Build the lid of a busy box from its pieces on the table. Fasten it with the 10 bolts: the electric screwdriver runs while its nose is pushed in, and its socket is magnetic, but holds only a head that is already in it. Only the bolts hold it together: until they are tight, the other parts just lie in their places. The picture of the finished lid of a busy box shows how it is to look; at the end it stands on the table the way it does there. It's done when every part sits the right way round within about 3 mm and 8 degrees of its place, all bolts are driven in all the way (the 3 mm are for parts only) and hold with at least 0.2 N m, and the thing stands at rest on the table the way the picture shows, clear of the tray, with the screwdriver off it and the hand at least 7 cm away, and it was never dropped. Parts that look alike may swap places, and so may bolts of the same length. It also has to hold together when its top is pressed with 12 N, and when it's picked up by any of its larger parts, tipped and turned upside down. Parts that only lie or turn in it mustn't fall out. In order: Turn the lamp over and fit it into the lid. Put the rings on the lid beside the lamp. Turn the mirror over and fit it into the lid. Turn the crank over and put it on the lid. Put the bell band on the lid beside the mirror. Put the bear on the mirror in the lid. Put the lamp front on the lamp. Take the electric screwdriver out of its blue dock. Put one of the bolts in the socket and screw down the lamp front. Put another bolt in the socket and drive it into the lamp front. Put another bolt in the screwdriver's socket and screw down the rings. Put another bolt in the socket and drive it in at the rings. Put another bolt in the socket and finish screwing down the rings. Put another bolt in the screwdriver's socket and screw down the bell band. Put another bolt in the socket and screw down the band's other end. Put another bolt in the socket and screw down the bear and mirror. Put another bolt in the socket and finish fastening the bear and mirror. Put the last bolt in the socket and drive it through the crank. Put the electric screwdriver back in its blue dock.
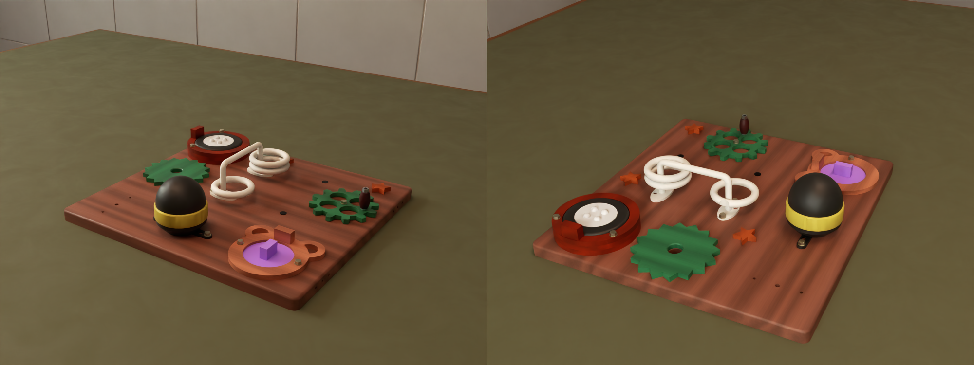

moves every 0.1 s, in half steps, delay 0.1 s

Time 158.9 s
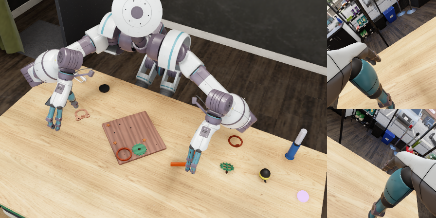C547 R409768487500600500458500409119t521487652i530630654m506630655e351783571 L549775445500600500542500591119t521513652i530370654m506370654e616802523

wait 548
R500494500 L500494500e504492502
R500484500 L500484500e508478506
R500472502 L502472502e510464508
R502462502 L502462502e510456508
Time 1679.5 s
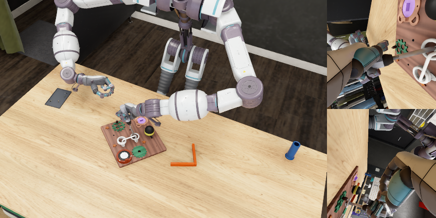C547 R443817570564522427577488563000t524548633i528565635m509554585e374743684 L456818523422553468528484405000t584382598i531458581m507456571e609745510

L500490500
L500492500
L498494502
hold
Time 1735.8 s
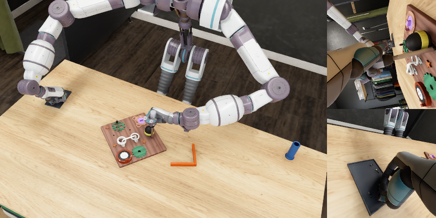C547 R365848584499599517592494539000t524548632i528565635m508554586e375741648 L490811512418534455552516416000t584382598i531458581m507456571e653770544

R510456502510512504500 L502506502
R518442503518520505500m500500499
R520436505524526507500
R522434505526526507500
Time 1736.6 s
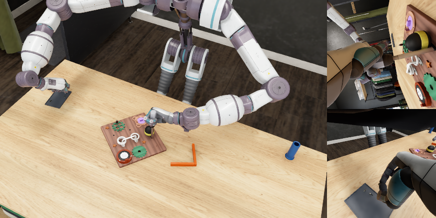C547 R374824588500589545600496507000t524548632i528565635m508554584e372732652 L490812512418534455552516416000t584382598i531458581m507456571e653771544

R541466515528528501500
R545474518526528499500 L502506502
R549482522526528497500
R551492524528530497500
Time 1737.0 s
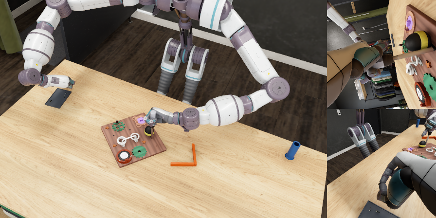C547 R382818591508581559599498489000t524548632i528565635m508554584e372730654 L490812512418534455552516416000t584382598i531458581m507456571e653771544

R557500528528530495500
R561504528526530495500 L500508502
R563506526526528493500
R561506520526528491500
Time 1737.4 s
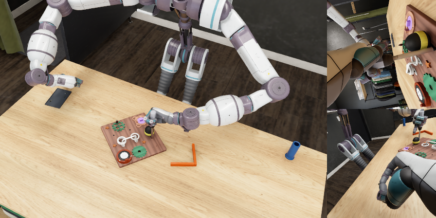C547 R395818597523567570595500469000t524548632i528565635m508554584e371731659 L490812512418534455552516416000t584382598i531458581m507456571e653771544

R560506512526528491500t500502499 L500508500
R558506504524530489500
R556504492522530487500e502510504
R555504484523528485500
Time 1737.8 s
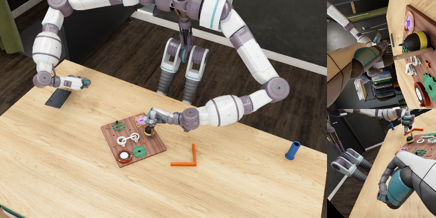C547 R409818599544550575586501449000t524548632i528565635m508554584e372734663 L490812512418535455552516416000t584382598i531458581m507456571e653771544

R553506476523528485500
R551508468523528485500i500498500 L500508500
R549506460521530483500
R550506454519530481500 L500508502
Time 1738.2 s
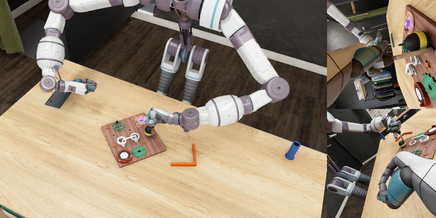C547 R420818593563532571575502433000t524548633i528564635m508554584e373739660 L490812512418535455552516416000t584382598i531458581m507456571e653771544

R552506452519530481500
R552506450519530481500
R554508450521530481500 L502508502
R554510454519528481500
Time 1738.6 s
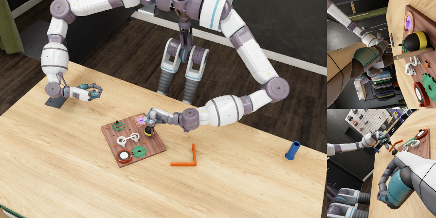C547 R430818583577516562562502422000t524548633i528564635m508554584e374743658 L490813512418535455552516416000t584382598i531458581m507456571e653771544

R550508456517528483500e508524494
R543506461517526485500
R537504467514520486500
R529506477510516490500 L500508502
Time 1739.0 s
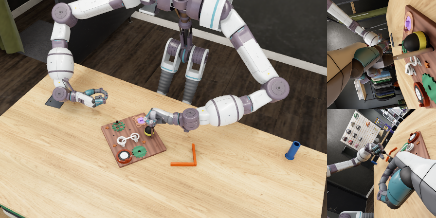C547 R440818574588498548548507413000t524548633i528564635m508554584e376749656 L490813512418535455552516416000t584382598i531458581m507456571e653771544

R519504485504512494500 L500508500
R510504492502508496500
hold
hold
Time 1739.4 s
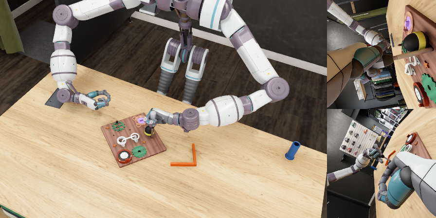C547 R444819571590493542543508410000t524548633i528564635m508554584e377752657 L490813512418535455552516416000t584382598i531458581m507456571e653771544

L500508502
hold
hold
hold
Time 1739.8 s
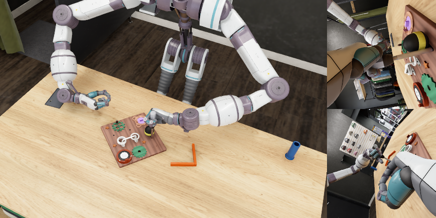C547 R444819571591493542542508410000t524548633i528564635m508554584e377751657 L490813512418535455553516416000t584382598i531458581m507456571e653771544

hold
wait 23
Rt501503499
hold
hold
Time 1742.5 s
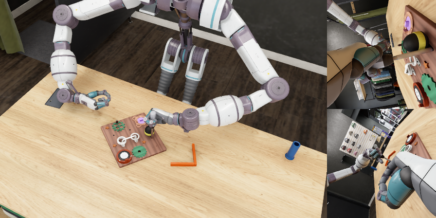C547 R444819571591493542542508410000t524548633i528564635m508554584e377751657 L490813512418535455552516416000t584382598i531458581m507456571e653771544

L502504502
Ri500499499 L502498502
L500498492508500502500
L497504474524500499500
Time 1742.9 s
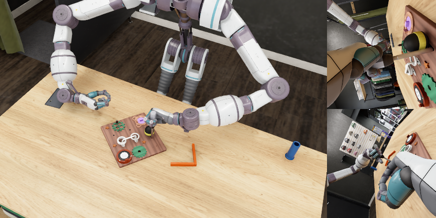C547 R444819571591493542542508410000t524548633i528564635m508554584e377751657 L490812512418535455552516416000t584382598i531458581m507456571e653771544

L493514460536500497500
L494520454540500497500
L496524454542500495500
L494528456542500495500
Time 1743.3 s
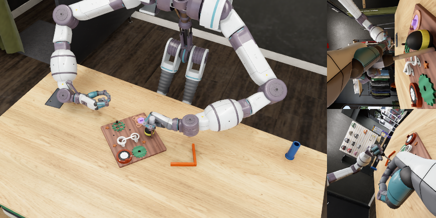C547 R444819571591493542542508410000t524549633i528564635m508554584e377751657 L490816504418546465553535422000t584382598i531458581m507456571e647772540

L495524466532500497500
L499512482516498499500
R500500500 L500500496
L502492502
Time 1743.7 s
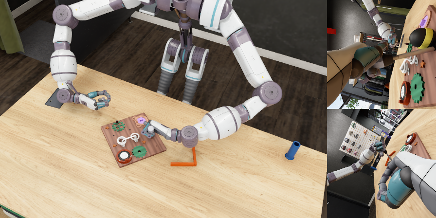C547 R444819571590493542542508410000t524549633i528564635m508554584e377751657 L489820499419553474554548430000t584382598i531458582m507456571e643773538

L502490500
Ri500499500 L500492500
L500494500
hold
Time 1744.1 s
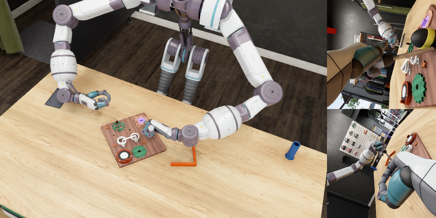C547 R444818571591493542542508410000t524549633i528564635m508554584e377751657 L489818499419553474554547430000t584382598i531458582m507456571e644773538

hold
L500500500
hold
hold
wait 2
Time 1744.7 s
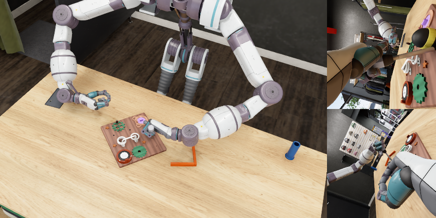C547 R444819571591493542542508410000t524549633i528564635m508554584e377751657 L489818499419553473554547430000t584382598i531458582m507456571e644773538

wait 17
Rt500502498
hold
hold
hold
hold
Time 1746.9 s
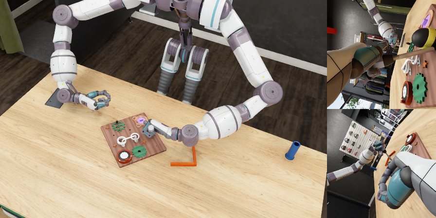C547 R444819571591493542542508410000t524548633i528564635m508554584e377751657 L489818499419553473554547430000t584382598i531458582m507456571e644773538

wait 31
L500490498
L500480498
L500456494
L500438492
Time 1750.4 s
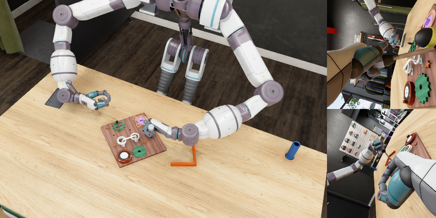C547 R444819571591493542542508410000t524548633i528564635m508554584e377751657 L489814498419553473554547430000t584382598i531458582m507456571e645771537

L492422500500504500500
L479424515498506500500
L461434539494510502500
L448446556490512504500
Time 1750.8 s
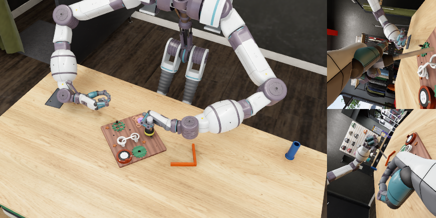C547 R444819571590493542542508410000t524548633i528564635m508554584e377751657 L485799501418551475551546427000t584382598i531458582m507456571e644764533

L440454566488514504500
L438454568488516504500
L438454570488516504500
L442454570488516504500
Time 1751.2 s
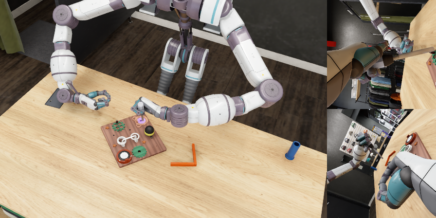C547 R444819571590493542542508410000t524548633i528564635m508554584e377751657 L474791513414547479543541419000t584382598i531458582m507456571e639763529

L440454570488516504500
L438454568490516504500e445478462
L436456568490514504500
L438456568488514502500
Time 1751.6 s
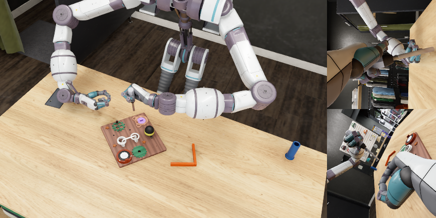C547 R444819571590493542542508410000t524548633i528564635m508554584e377752657 L461781527411543484532535412000t584382598i531458582m507456571e629761523

L440456570488516502500
L442456570488516504500
L442458570488516504500
L440454568488516504500
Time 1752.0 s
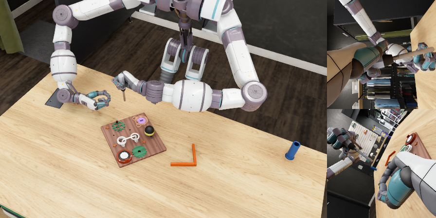C547 R444819571590493542542508410000t524548633i528564635m508554584e377752657 L446772544408538490521527406000t584382598i531458582m507456571e612755515

L438452566488516502500
L440454566488514502500
L444456564490514504500
L448462560490514504500
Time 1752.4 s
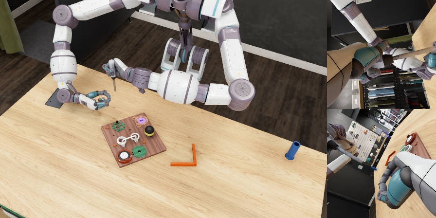C547 R444819571590493542542508410000t524548633i528564635m508554584e377752657 L434762557406535497510519402000t584382598i531458582m507456571e595748509

L456466551492512502500
L465470539492508502500
L477482525496506500500
L485488516498504500500
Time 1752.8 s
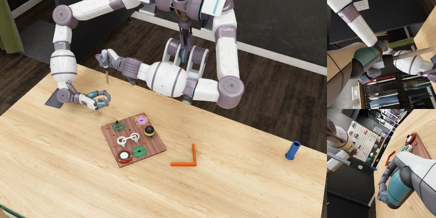C547 R444819571590493542542508410000t524548633i528564635m508554584e377752657 L426757566406533501503513401000t584382598i531458582m507456571e584743507

L494492508
hold
hold
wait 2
L500500500498500498500
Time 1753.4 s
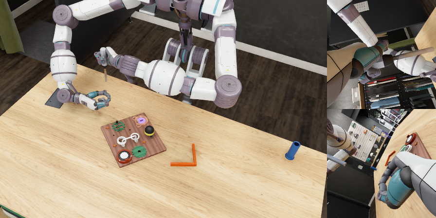C547 R444819571591493542542508410000t524548633i528564635m508554584e377752657 L425756567406533502503513401000t584382598i531458582m507456571e583742507

hold
hold
L502500500
hold
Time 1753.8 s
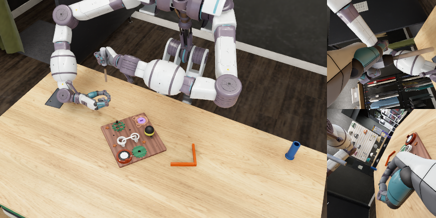C547 R444819571591493542542508410000t524548633i528564635m508554584e377752657 L425756567406534502503512401000t584382598i531458582m507456571e583741507

hold
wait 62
R500500500500502500500 L500504500
R500500500500506500500 L500510502
R498500502500512500500 L500526504
